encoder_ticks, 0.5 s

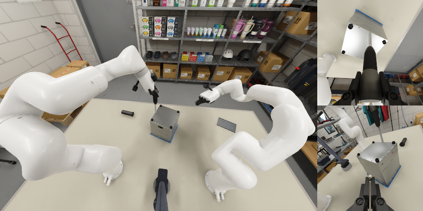R joints -52 42 53 95 29 99 -100, 500 -224 1015, -50 82 -28, 84 39 -36, 2. L joints 1 -21 18 117 30 73 110, 422 88 1145, 6 -42 -91, 99 14 0, 34. Camera -81 9 1568, 68 8 -73, 11 -99 0
1457,2525,2656,3127,2384,3169,914,2,2058,1809,2251,3376,2390,2884,3300,34

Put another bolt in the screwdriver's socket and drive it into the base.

1438,2592,2740,3225,2476,3091,680,2,2059,1807,2253,3386,2391,2875,3297,20
